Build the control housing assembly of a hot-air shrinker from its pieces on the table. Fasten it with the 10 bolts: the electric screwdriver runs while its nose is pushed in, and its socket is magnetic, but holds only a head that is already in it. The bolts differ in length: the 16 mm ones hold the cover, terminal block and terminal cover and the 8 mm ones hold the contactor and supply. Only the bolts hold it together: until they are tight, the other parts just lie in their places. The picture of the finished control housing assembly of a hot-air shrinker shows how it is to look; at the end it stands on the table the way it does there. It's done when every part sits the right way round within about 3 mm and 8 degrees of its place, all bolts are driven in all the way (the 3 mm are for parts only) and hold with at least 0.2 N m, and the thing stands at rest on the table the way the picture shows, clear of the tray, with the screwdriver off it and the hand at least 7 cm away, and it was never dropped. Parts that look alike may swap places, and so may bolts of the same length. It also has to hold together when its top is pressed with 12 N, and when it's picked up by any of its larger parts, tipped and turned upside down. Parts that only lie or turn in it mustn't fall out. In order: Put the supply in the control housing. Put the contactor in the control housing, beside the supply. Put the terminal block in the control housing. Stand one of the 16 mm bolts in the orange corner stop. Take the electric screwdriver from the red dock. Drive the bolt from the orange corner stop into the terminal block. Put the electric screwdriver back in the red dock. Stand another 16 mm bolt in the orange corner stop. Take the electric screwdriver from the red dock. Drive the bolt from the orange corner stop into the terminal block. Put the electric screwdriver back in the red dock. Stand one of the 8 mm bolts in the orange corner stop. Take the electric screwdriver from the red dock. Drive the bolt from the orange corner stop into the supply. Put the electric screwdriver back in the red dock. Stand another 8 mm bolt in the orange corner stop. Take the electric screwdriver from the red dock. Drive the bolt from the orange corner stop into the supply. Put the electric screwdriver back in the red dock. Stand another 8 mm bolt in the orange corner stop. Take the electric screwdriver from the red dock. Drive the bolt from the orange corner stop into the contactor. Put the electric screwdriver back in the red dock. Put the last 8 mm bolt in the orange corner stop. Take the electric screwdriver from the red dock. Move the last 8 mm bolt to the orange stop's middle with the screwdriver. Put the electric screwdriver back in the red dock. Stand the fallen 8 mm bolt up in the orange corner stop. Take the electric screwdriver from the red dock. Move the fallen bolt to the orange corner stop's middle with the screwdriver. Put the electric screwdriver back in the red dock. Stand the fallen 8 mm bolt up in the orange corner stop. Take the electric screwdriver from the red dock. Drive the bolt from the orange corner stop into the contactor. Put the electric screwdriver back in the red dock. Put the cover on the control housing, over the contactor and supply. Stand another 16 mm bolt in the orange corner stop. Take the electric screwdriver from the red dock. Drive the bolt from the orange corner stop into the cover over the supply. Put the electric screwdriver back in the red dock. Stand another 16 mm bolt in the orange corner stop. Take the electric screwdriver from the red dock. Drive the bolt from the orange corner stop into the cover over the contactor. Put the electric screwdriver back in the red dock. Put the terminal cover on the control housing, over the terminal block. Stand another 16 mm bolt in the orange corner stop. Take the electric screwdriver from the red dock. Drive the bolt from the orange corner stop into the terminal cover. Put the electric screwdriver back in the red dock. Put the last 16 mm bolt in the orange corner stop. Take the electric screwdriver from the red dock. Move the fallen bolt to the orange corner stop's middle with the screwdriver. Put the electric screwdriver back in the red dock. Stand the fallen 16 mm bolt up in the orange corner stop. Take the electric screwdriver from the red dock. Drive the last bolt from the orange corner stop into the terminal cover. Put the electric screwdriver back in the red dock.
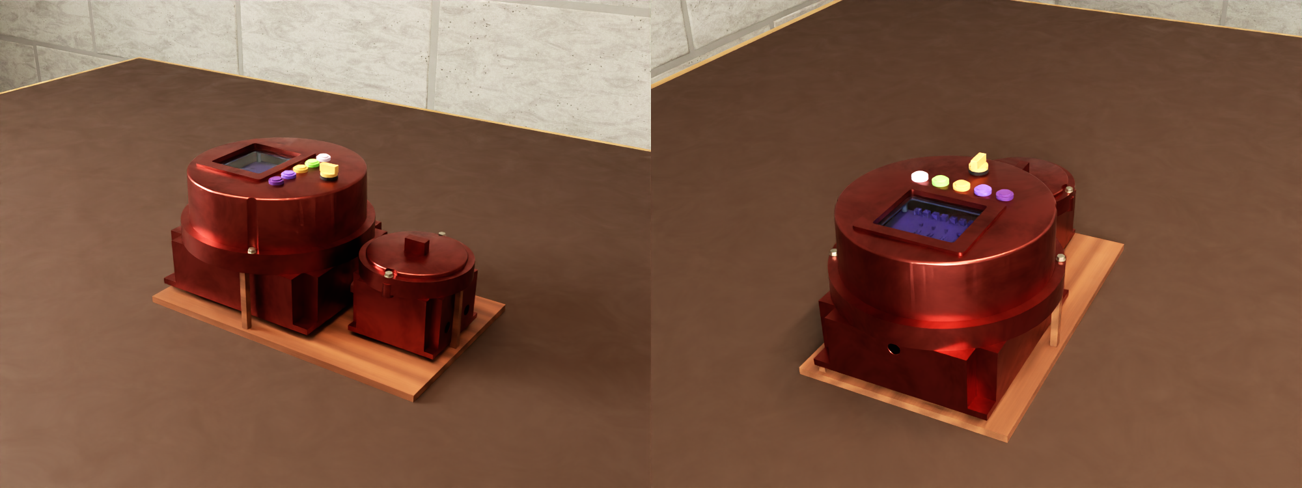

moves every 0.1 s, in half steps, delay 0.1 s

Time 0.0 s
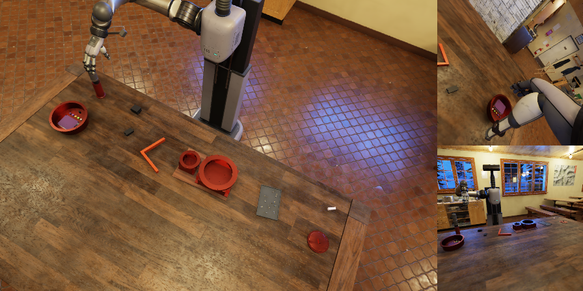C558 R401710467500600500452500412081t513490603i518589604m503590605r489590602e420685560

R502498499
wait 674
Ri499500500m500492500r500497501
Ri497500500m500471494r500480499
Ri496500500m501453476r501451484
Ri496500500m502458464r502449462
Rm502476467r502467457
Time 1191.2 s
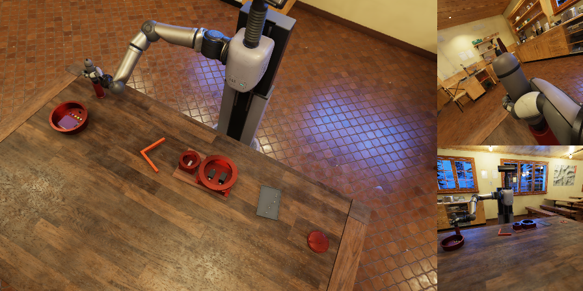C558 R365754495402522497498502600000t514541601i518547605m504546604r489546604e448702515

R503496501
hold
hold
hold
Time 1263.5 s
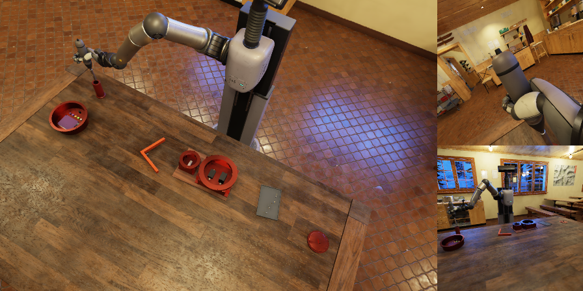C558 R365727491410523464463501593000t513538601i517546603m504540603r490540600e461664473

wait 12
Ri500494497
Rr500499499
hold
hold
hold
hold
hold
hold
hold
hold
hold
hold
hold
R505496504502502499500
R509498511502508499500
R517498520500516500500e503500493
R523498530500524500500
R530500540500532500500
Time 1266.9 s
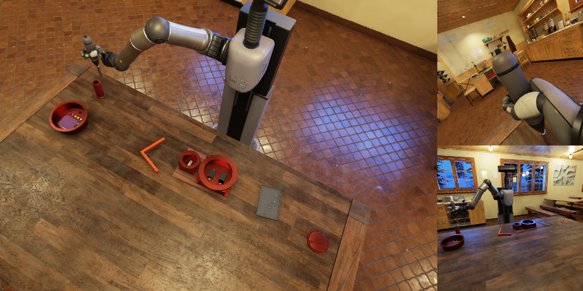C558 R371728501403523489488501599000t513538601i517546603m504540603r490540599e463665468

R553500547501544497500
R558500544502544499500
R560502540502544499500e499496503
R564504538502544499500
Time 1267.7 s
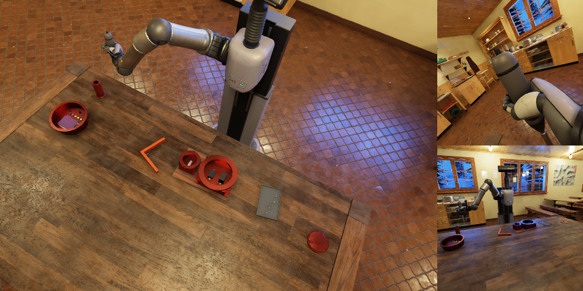C558 R391730517411523540541500591000t513538601i517546603m504540603r490541600e465664466

R575502522499544498500
R578502515499544498500e496494517
R580500512502544499500
R581502506502544499500
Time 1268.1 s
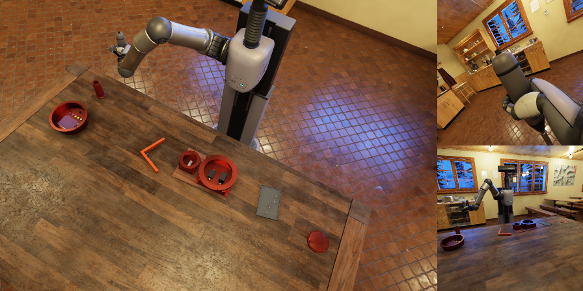C558 R405731522425523562564500577000t513538601i517546603m504540603r490541600e464663467

R584502502500544500500
R587500496500546500500
R586498491500546500500
R586498487500544500500
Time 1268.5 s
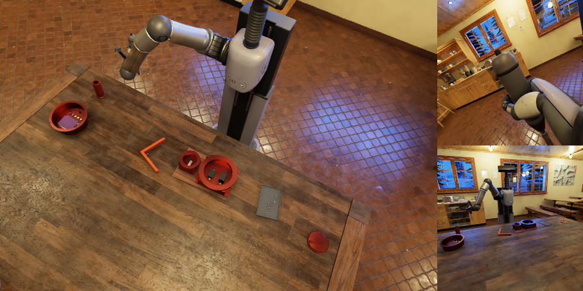C558 R420731523445522580582500557000t513538601i517546603m504540603r490541600e465662468

R585500482500544500500e494494513
R585500478500544500500
R585502473499546498500
R582502468499544498500
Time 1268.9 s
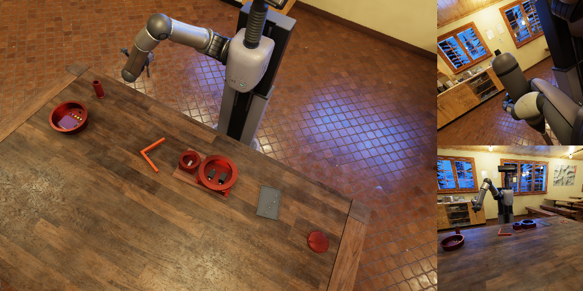C558 R436732520468522592595500532000t513538601i517546603m504540603r490541600e464661469

R580502467502544499500
R577500461502544499500
R575500458500546500500
R572502453500546500500
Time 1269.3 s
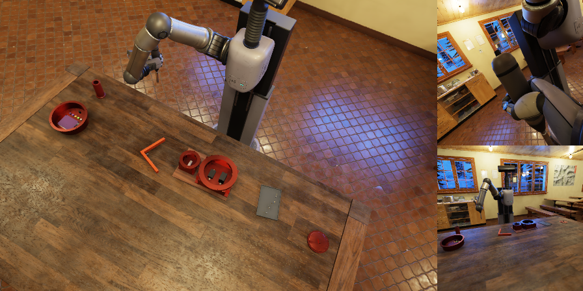C558 R450733514494521598600500506000t513538601i517546603m504540603r490541600e464661470

R572502449500544500500
R568502443500544500500
R567502437500544500500
R563502435500546500500
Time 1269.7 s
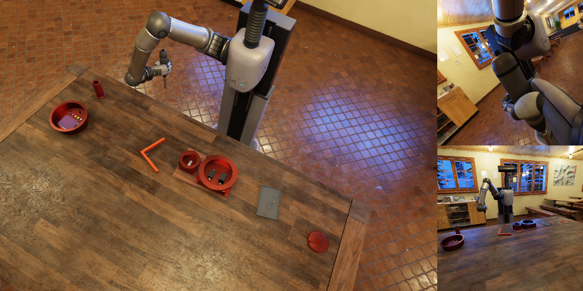C558 R463733505521521596598500479000t513538601i517546603m504540603r490541600e464661471

R559502433500546500500
R555500433500546500500
R551502431500544500500
R546502427498544501500
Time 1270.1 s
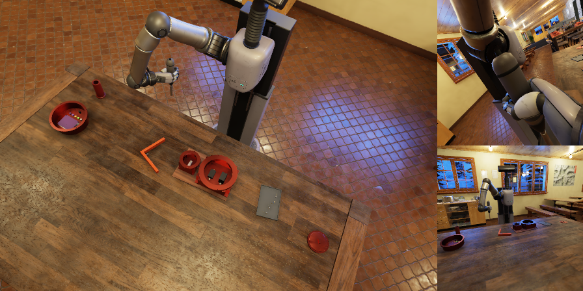C558 R474734492546520586588500453000t513538601i517546603m504540603r490541600e463661472

R541504425498544501500e498502504
R535504424498546501500
R531504422500546500500
R529504421500546500500
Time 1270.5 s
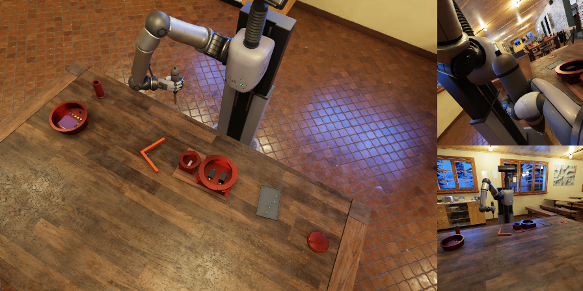C558 R482735479567521571573500431000t513538601i517546603m504540603r490541600e463662472

R525502419500544500500
R520500419498544501500e499500506
R514500416498544501500
R509500417500546500500
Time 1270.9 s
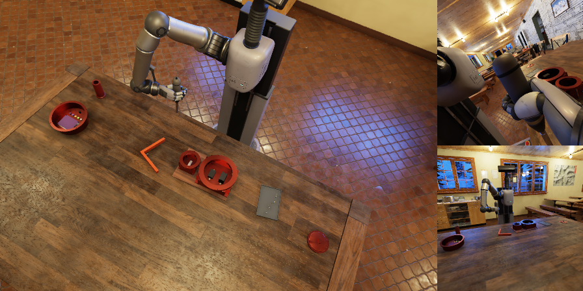C558 R486736463584520550552500414000t513538601i517546603m504540603r490541600e462662473

R505500417500546500500
R500500420500546500500
R494500422498544501500e497500507
R489500422498544501500
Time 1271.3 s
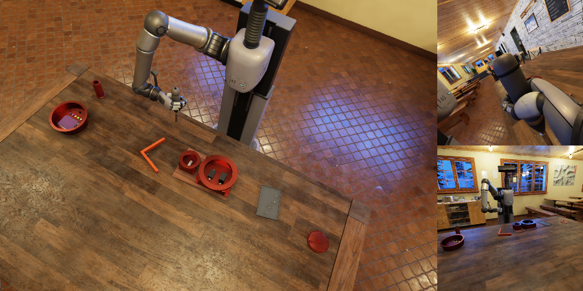C558 R487737448595520526526500404000t513538601i517546603m504540603r490541600e461662475

R486500424498544501500
R482500426500546500500
R478500431500546500500
R475500433501544502500e495500510
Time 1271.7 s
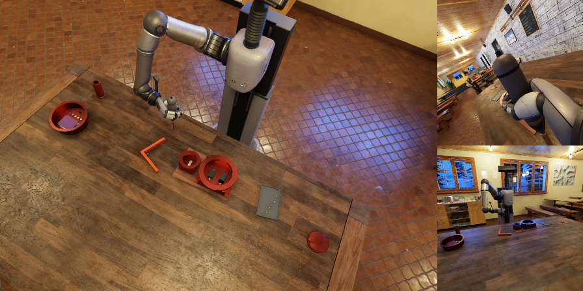C558 R484737433598519499500499400000t513538601i517546603m504540603r490541600e460663476

R472500435501544502500
R470502436499544503500
R466502438498546501500e494506509
R461502444500546500500
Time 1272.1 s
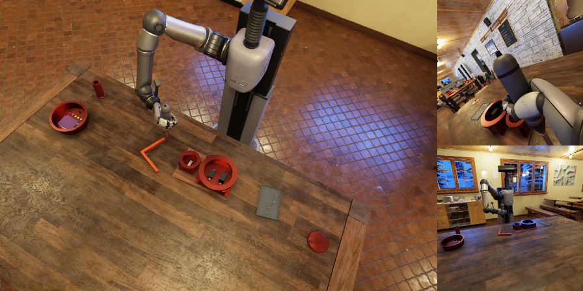C558 R478738421594520473473500404000t513538601i517546603m504540603r490541600e459664478

R457500449501546502500
R456500452501544502500
R453500454499544503500
R450500458498544501500
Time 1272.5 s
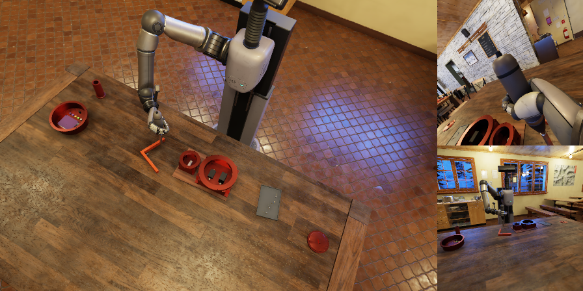C558 R470739410584519449448500415000t513538601i517546603m504540603r490541600e458665479

R447500464500544500500
R447500472500544500500
R449500478501544502500
R455504481501540502500
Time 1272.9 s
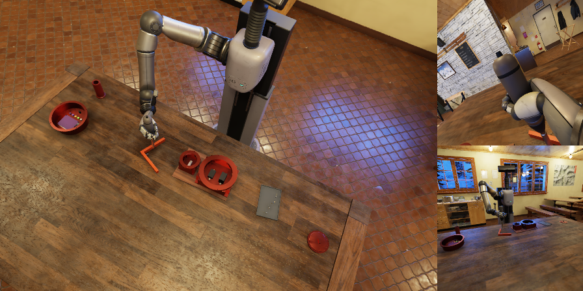C558 R460740403567519428427500432000t513538601i517546603m504540603r490541600e456667481

R463510485501534502500
R477518489501522502500
R487526494501512502500r500501500
R498522497
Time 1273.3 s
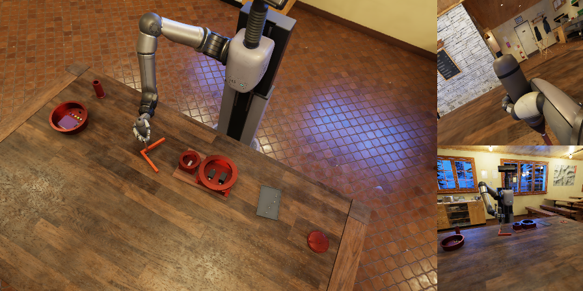C558 R452742400550519416414500449000t513538601i517546603m504540603r490541600e455670481

hold
Rt500502500r499503502
hold
hold
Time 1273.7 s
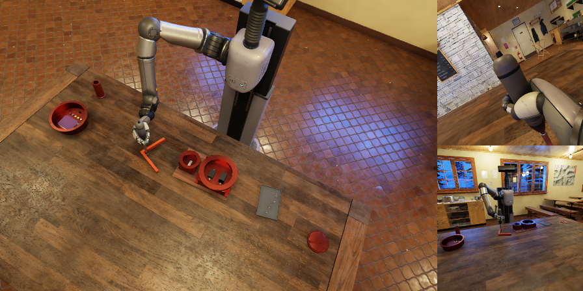C558 R451745399549519415413499450000t513538602i517546603m504540603r490543601e454672479

R503498501501500502500
Rr500499500
hold
R503496501
hold
Ri500494498
Rr500499500
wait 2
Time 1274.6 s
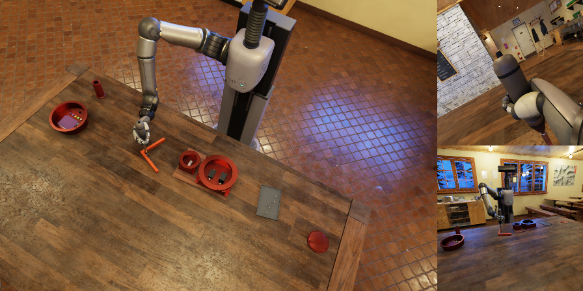C558 R451745399549520415413499450000t513538602i518546604m504540603r489543602e454672479

Rr501498499
hold
hold
hold
Rr499500500
hold
hold
Rr501499500
hold
hold
hold
Rr500499499
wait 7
Rt501503500
hold
hold
Rt500503499
hold
hold
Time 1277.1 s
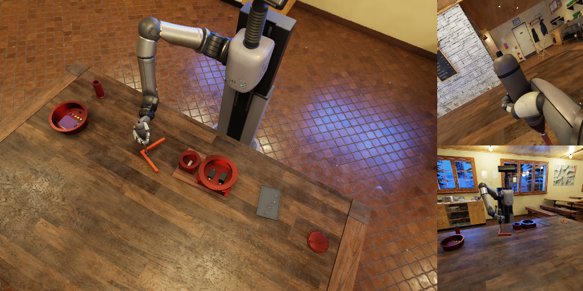C558 R451745399549520415413499450000t513538602i518546604m504540603r490541600e454672479

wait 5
Rt501503499
hold
hold
Rr500499499
hold
hold
hold
Rr500501500
hold
hold
hold
Rt500502500r500503502
hold
hold
hold
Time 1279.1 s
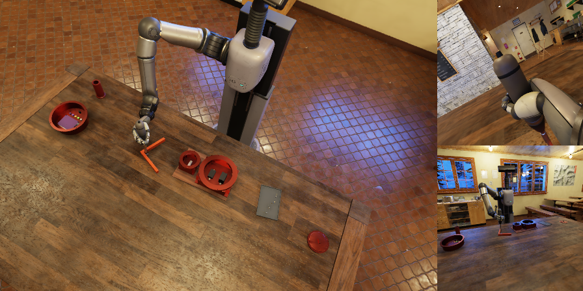C558 R451745399549520415413499450000t513538602i518546604m504540603r490544601e454672479

Rt501503499
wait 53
R503504505
R502514511
R503520512
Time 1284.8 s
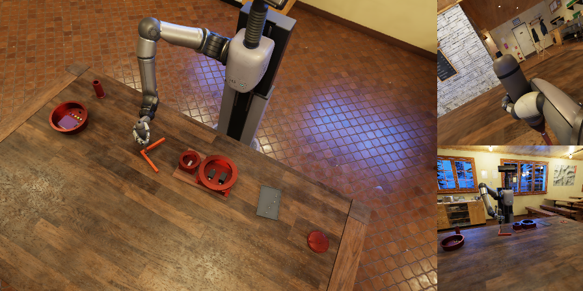C558 R451746400549520415413499450000t514538602i518546604m504540603r490544601e454673479

R503522512
R504520507
R504518502
R503516501
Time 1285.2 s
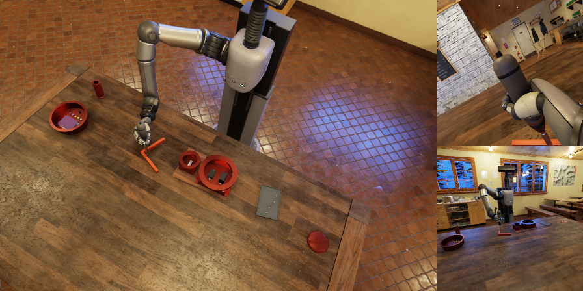C558 R451750401549520415413499450000t514538602i518546604m504540603r490544601e453676478

R503514501
R504510502
hold
R503498501
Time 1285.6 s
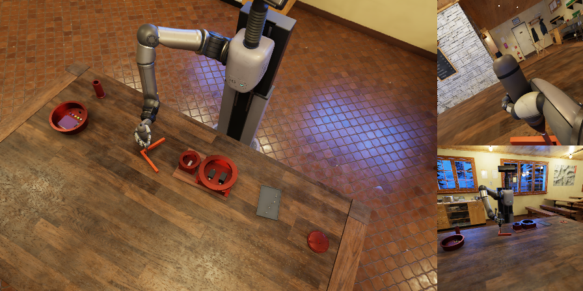C558 R451753401549520415413499450000t514538602i518546604m504540603r490544601e452679477

hold
hold
hold
Ri499493497
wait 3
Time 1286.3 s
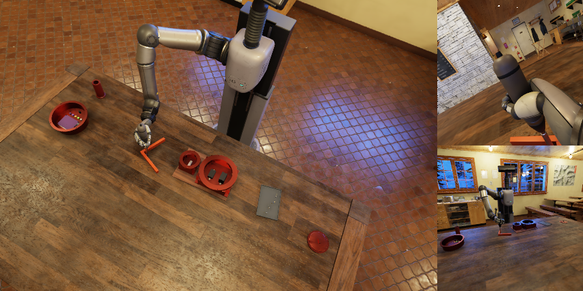C558 R451753401549520415413499450000t513538602i518546603m504540603r490544601e452679477

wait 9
R503496501
R503496498
hold
Rt500503499
R503496501
hold
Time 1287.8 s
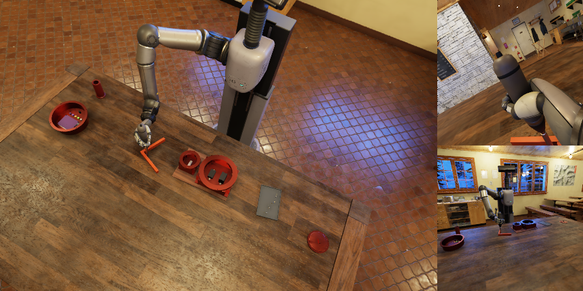C558 R451753401549520415413499450000t513538602i517546603m504540603r490544601e452679477

hold
hold
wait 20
Re491510520
Re491510520
